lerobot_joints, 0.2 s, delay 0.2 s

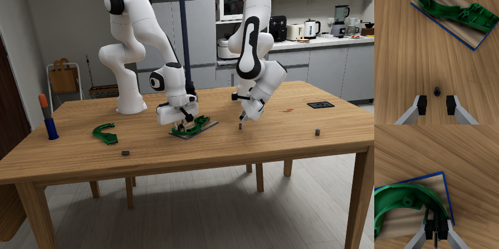R joints 23 25 8 138 -12 17 13, 474 -96 40, 2 1 -100, 47 -88 0, 11. L joints 6 21 8 140 69 34 -145, 487 197 53, -6 -57 -82, -99 10 0, 29. Camera 1608 -130 519, -92 6 -38, 9 99 -7
{"right_j1.pos": 23.1, "right_j2.pos": 24.8, "right_j3.pos": 7.7, "right_j4.pos": 137.9, "right_j5.pos": -11.7, "right_j6.pos": 17.0, "right_j7.pos": 13.3, "right_grip.pos": 14, "left_j1.pos": 6.2, "left_j2.pos": 21.3, "left_j3.pos": 8.3, "left_j4.pos": 139.6, "left_j5.pos": 68.6, "left_j6.pos": 34.3, "left_j7.pos": -145.3, "left_grip.pos": 36}

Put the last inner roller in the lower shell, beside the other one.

{"right_j1.pos": 23.2, "right_j2.pos": 24.7, "right_j3.pos": 7.7, "right_j4.pos": 138.0, "right_j5.pos": -11.6, "right_j6.pos": 17.1, "right_j7.pos": 13.6, "right_grip.pos": 32, "left_j1.pos": 6.2, "left_j2.pos": 21.4, "left_j3.pos": 8.3, "left_j4.pos": 139.6, "left_j5.pos": 68.7, "left_j6.pos": 34.2, "left_j7.pos": -145.4, "left_grip.pos": 36}
